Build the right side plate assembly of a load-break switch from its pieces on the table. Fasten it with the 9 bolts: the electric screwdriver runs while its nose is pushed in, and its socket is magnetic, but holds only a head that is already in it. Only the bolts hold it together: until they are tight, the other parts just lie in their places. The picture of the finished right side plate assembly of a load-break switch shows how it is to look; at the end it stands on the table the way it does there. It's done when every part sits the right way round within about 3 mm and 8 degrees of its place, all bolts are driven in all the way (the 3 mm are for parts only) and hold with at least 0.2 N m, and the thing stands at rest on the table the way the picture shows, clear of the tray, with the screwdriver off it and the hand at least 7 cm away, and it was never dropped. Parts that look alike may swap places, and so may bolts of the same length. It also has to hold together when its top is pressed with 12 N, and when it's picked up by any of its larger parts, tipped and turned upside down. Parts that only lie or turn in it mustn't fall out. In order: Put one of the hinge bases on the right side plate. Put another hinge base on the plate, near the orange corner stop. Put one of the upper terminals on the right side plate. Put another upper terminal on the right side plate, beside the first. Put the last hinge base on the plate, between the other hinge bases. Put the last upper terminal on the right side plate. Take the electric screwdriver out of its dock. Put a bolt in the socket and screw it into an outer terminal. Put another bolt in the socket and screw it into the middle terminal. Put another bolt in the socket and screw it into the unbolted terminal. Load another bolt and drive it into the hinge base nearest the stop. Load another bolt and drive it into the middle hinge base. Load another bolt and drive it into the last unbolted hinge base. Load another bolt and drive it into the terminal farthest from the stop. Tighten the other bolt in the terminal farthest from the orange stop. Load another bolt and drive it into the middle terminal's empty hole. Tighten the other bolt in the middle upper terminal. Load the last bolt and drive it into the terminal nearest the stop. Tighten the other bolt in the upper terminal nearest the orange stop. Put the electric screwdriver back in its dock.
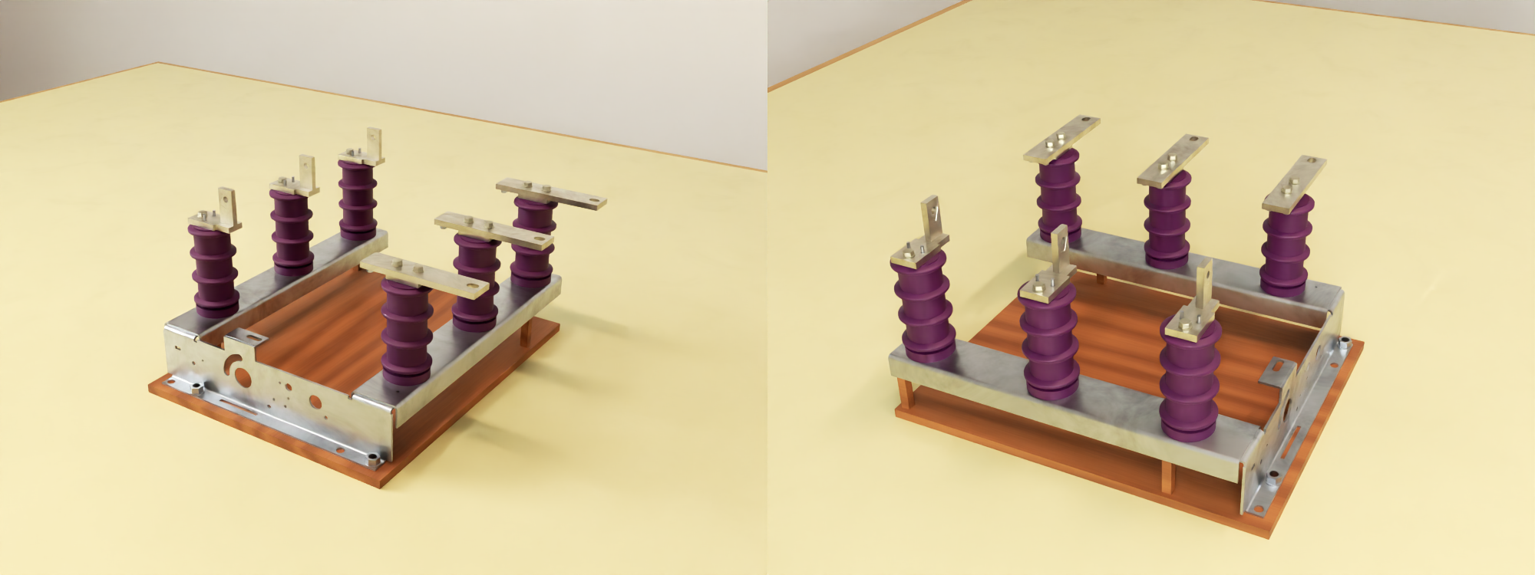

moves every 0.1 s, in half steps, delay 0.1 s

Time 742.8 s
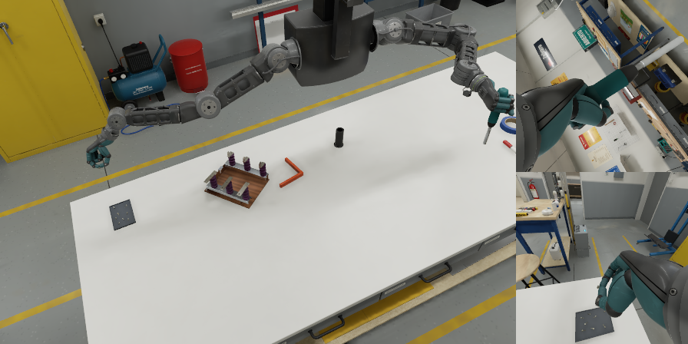C546 R316764524501587451400505508000t518539606i519552608m507544567r490542559e428728570 L698712515588506454546496588000t536438603i520465571m506466571r491469566e696715643

hold
Lm500489485
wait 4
Lm499489485
hold
hold
R502502500
R509506502
R516512506
R527520510e525548500
R538526513 Lm500489485
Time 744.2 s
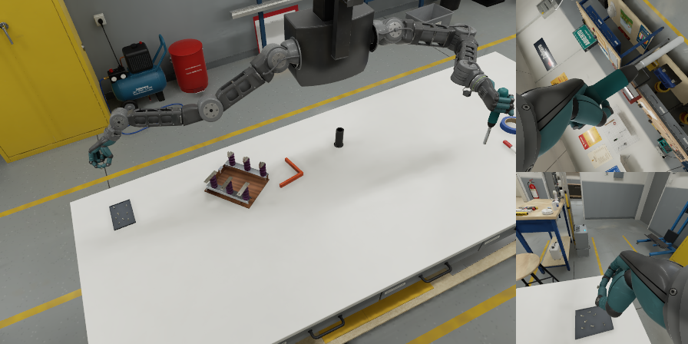C546 R318766525501587451400505508000t518539606i519552608m507544567r490542559e429731569 L698712515589506454546496588000t536438603i520465571m505466571r491469566e696715643

R547534517
R552538520
R552536520
R552536520
R552536520
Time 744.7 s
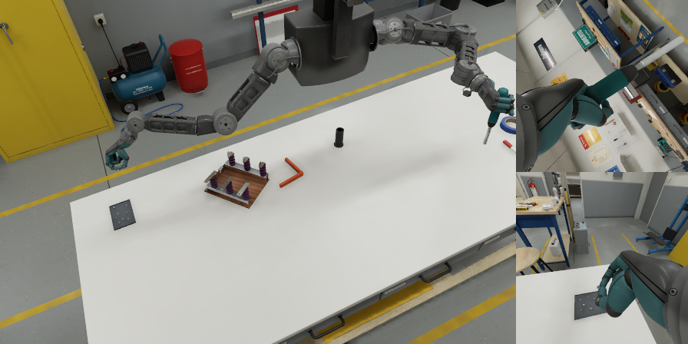C546 R331775531501587451400505508000t518539606i519552608m507544567r490542559e442749569 L698712515589506454546496588000t536438603i520465571m505466571r491469566e696715643

R554536520
R554538520
R552540520
R552538518
R554536518 Lm501489485
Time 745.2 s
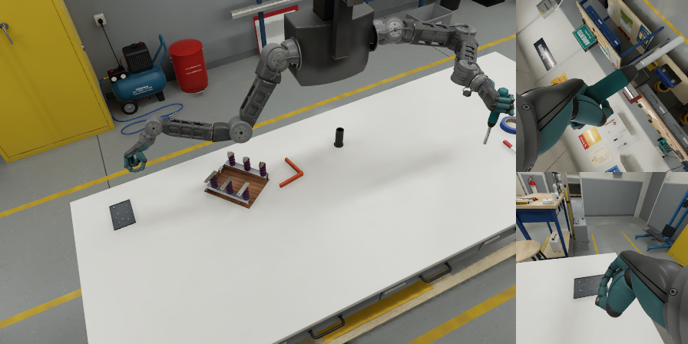C546 R346785536501587451400505508000t518539606i519552608m507544567r490542559e456762570 L698712515589506454546496588000t536438603i520465571m505466571r491469566e696715643

R554536520
R552538520
R552536520
R552536520
R552536520
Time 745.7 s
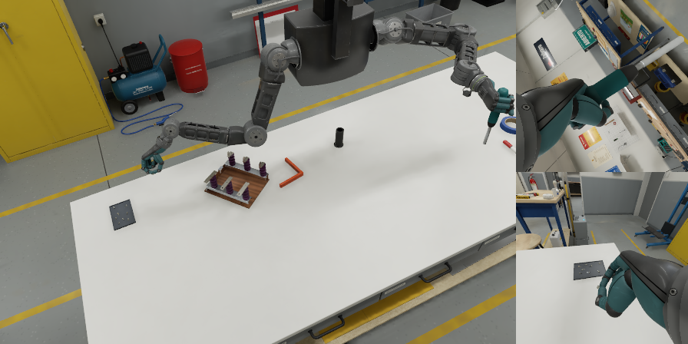C546 R361795542501587451400505508000t518539606i519552608m507544567r490542559e471770572 L698712515589506454546496588000t536438603i520465571m506466571r491469566e696715643

R552536518 Lm500489485
R546532518
R538526513
R527518510
R516512504
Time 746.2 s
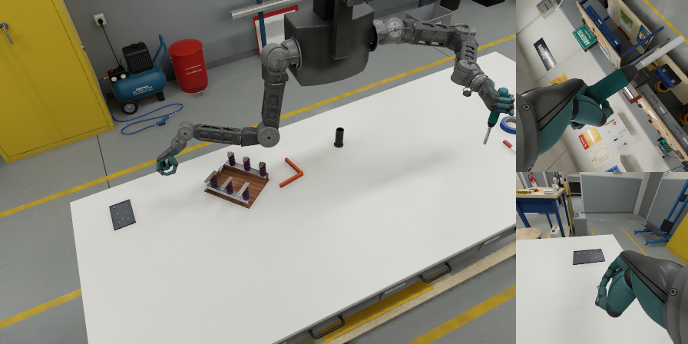C546 R373803546501587451400505508000t518539606i519552608m507544567r490542559e485775575 L698712515589506454546496588000t536438603i520465571m506466571r491469566e696715643

R507504502 Lm499489485
hold
Lr499490487
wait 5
Rt500503499 Lm500489485
hold
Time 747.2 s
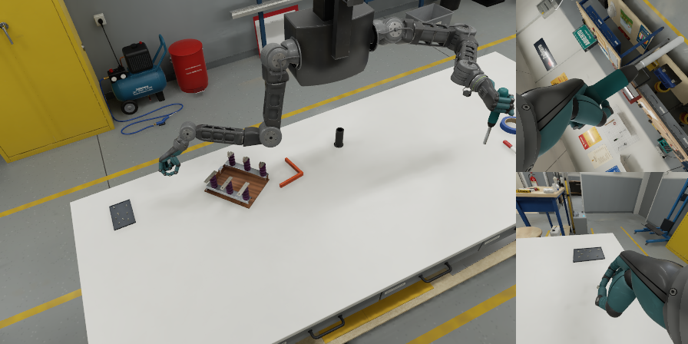C546 R374804547501587451400505508000t518539606i519552608m507544567r490542559e487776576 L698712515588506454546496588000t536438603i520465571m505466571r491469566e696715643

Lr499490486
hold
hold
hold
hold
Lm501489486
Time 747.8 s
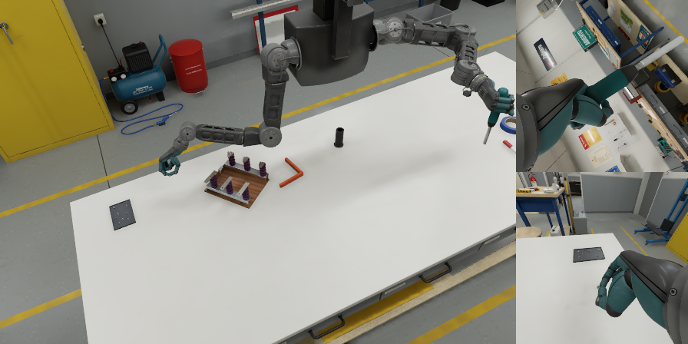C546 R374804547501587451400505508000t518539606i519552608m507544567r490542559e487776576 L698712515588506454546496588000t536438603i520465571m505466571r491469566e696715643

hold
hold
Lr500490486
hold
hold
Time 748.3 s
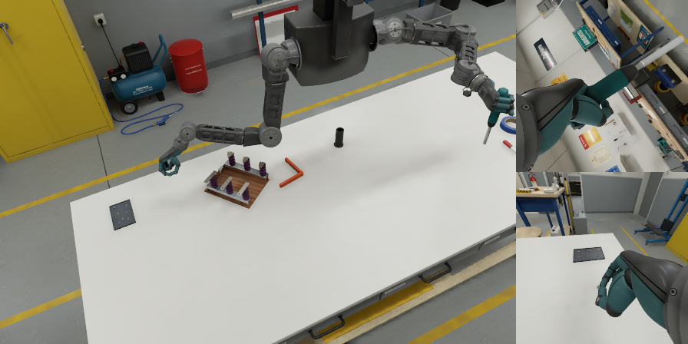C546 R374804547501587451400505508000t518539606i519552608m507544567r490542559e487776576 L698712515588506454546496588000t536438603i520465571m506466571r491469566e696715643

hold
Lm500490485
hold
hold
hold
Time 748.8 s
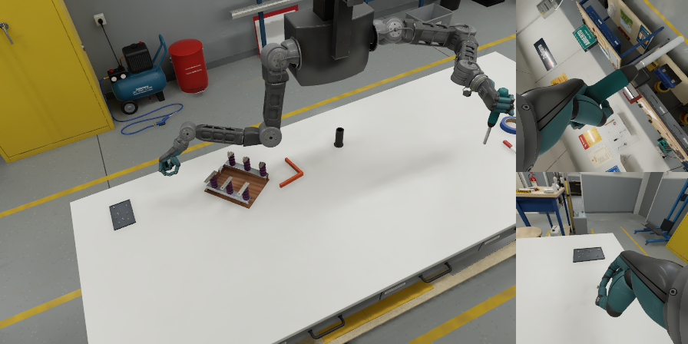C546 R374804547501587451400505508000t518540606i519552608m507544567r490542559e487776576 L698712515588506454546496588000t536438603i520465571m506466571r491469566e696715643

Lm499490485
hold
hold
Lr499491486
hold
hold
hold
hold
Lm500490485
hold
hold
hold
hold
hold
hold
Lm501490485
hold
Lr499491485
hold
hold
hold
hold
Lm500489485
hold
hold
hold
Lr500490486
Lm499489485
hold
hold
Lr499490486
hold
hold
hold
Lm500489485
hold
hold
hold
hold
hold
Lr499490487
hold
Lm501489485
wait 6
Lm500489485r500490486
hold
R498498499
R494494499e491502515
R488486501500502500500e485506531
R484482502e478508543 Lm499489485
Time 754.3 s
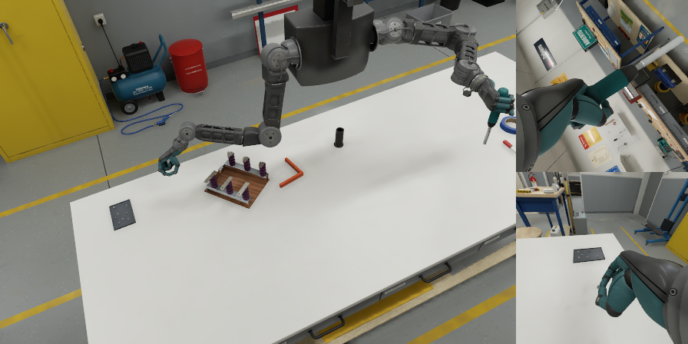C546 R374803547501587451400505508000t518540606i519552608m507544567r490542559e486776577 L698712515588506454546496588000t536438603i520465571m506466571r491469566e696715643

R483478498e472508554
R484478496e467506566
R486482495e464502573 Lr499490486
R492488494e466498578
R498494492e467492584
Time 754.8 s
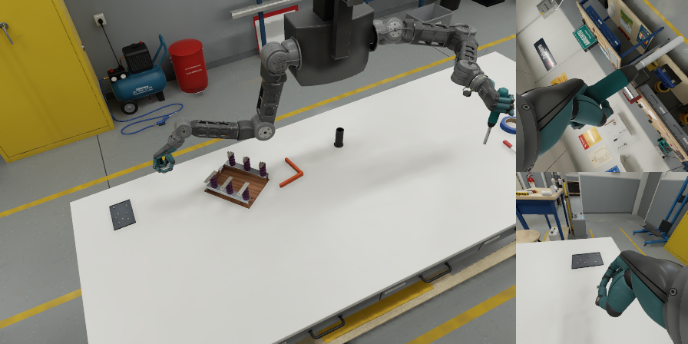C546 R369798547500588452401505509000t518540606i519552608m507544567r490542559e478777593 L698712515588506454547496588000t536438603i520465571m505466571r491469566e696715643

R504502493498498500500e470488586
R510510498e475484584
R515516501e480482579
R517520504e484480570 Lm500489485
R516522506e488480561
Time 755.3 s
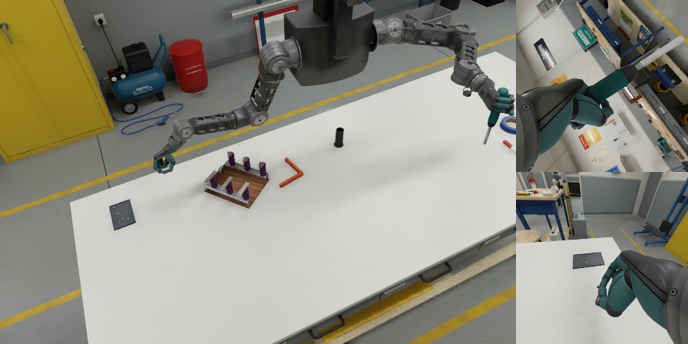C546 R370799546500587451400505508000t518540606i519552608m507544567r490542559e471774615 L698712515588506454547496588000t536438603i520465571m505466571r491469566e696715643

R515520509e491482548
R512516507e494488534
R507510504
hold
hold
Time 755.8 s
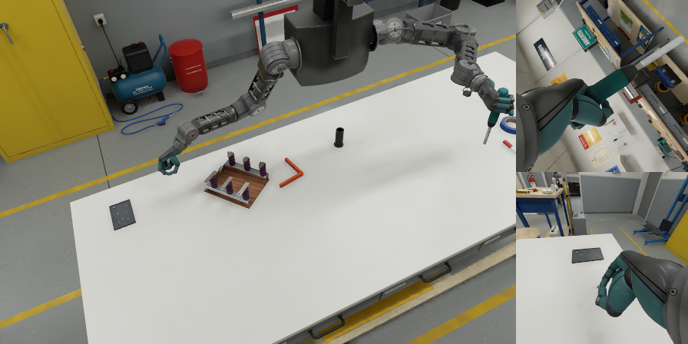C546 R374804548500587451400505508000t518540606i519552608m507544567r490542559e469770626 L698712515588506454546496588000t536438603i520465571m505466571r491469566e696715643

Lm501489485
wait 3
R502500500
hold
Lm500489485
hold
R501500498
R501500496 B500500499
R502500493502498500500 B500500498
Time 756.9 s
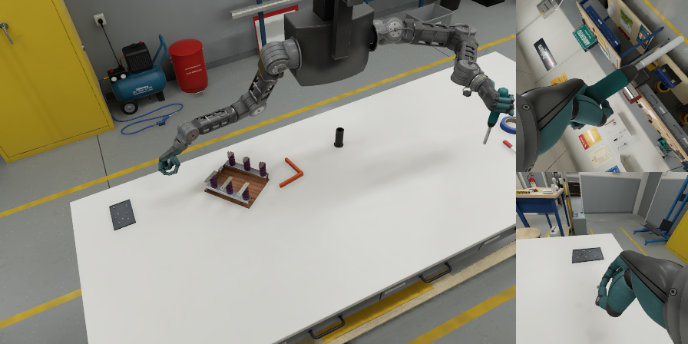C546 R374804548500587451400505508000t518540606i519552608m507544567r490542559e469770626 L698712515588506454547496588000t536438603i520465571m506466571r491469566e696715643

R504500491 B500500497
R505500488 Lm499489485 B500500496
R507500486500498500500 B500500495
R508500484 B500500494
R508500484500498500500 B500500493
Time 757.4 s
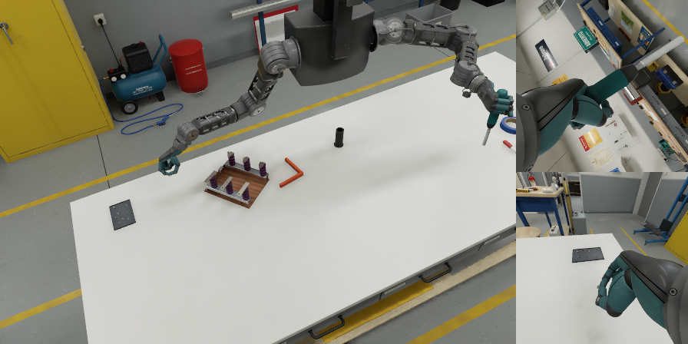C546 R374804547501588452400505508000t518540606i519552608m507544567r490542559e469771626 L697712513588506452548496588000t536438603i520465571m505466571r491469566e696715641

R510500481498496500500 B500500492
R511500479e495498497 B500500491
R510500475500496500500 B500500490
R512500472500494500500 Lm500489485 B500500490
R513500470 B500500489
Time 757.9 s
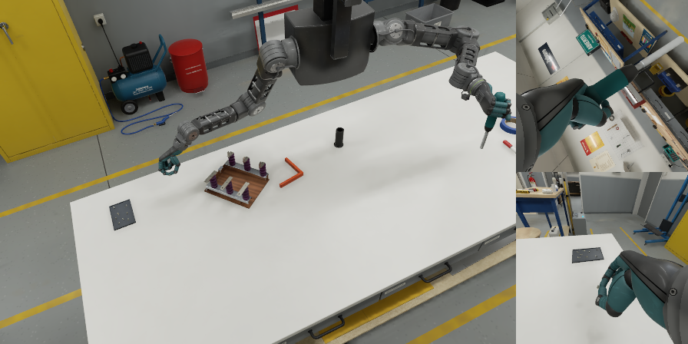C546 R374804548500587451400505508000t518540606i519552608m507544567r490542559e468771628 L693712508586506450551496586000t536438603i520465571m505466571r491469566e696715637

R515500469500496498500 B500500488
R515500468500494500500 B500500487
R514500466500494500500 B500500486
R518502463500494500500 B500500486
R519502460500494500500 Li502490487 B500500485
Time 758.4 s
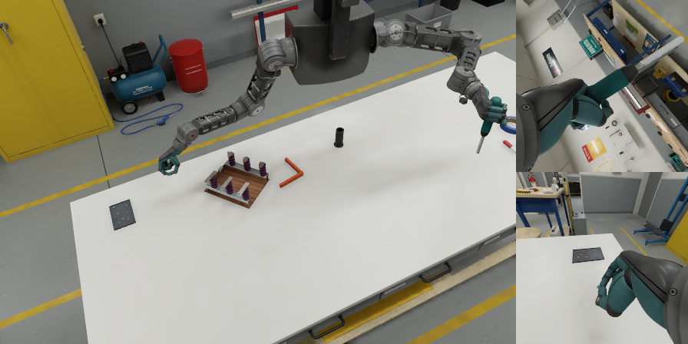C546 R374804547501587451400505508000t518540606i519552608m507544567r490542559e467772628 L687712501584506445555496584000t536438603i520465571m505466571r491469566e697715630

R519500460500494500500 Lm501489485 B500500484
R521498458500494500500 B500500483
R520498456500492500500 B500500483
R522500454500492500500 B500500482
R522502454500492500500 B500500481
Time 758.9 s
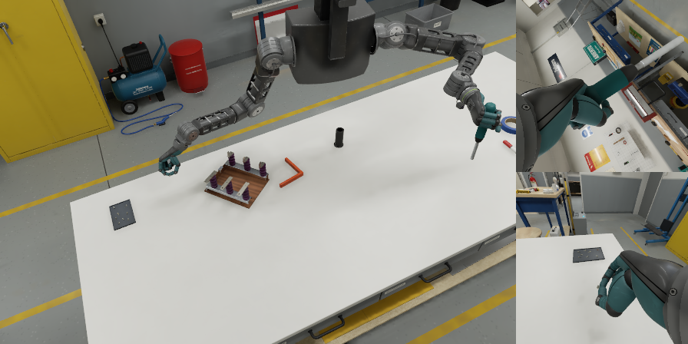C546 R374804547501587451400505508000t518540606i519552608m507544567r490542559e467773628 L679712493580506440560496580000t536438603i520465571m506466571r491469566e696715621

R523502451500492500500 B500500480
R524500449500492498500e492502483 Lm500489485 B500500480
R524498449500492498500 B500500480
R524498449500492500500 B500500479
R526500446500492500500 B500500479
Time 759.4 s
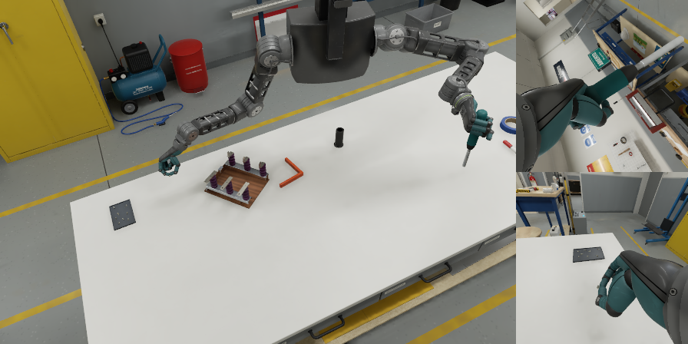C546 R374804547501587451400506508000t518540606i519552608m507544567r490542559e465774629 L668712484575506434566496575000t536438603i520465571m506466571r491469566e696715610

R527502444500490500500 Lm499489485 B500500478
R527500442500490500500 Li501490487 B500500477
R527500442500490500500 B500500477
R527500442500490500500 B500500477
R527500442500490500500 B500500477
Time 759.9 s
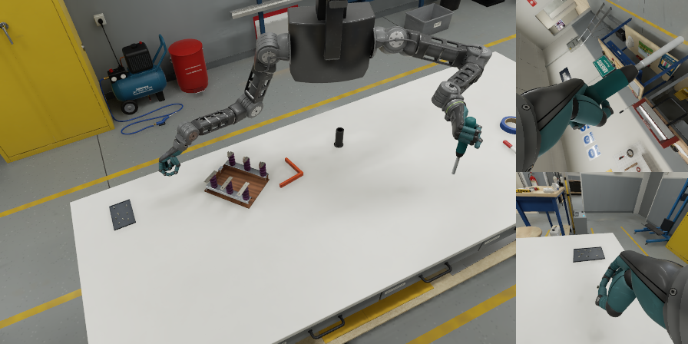C546 R374804547501588452400506508000t518540606i519552608m507544567r490542559e465775630 L655712475569506428572496569000t536438603i520465571m505466571r491469566e694715598

R528500439500490500500e494500477 B500500476
R530498439498490500500 B500500476
R528500439498492500500 B500500475
R530502439500492500500 B500500475
R530500437500490500500 Lm500489486 B499500475
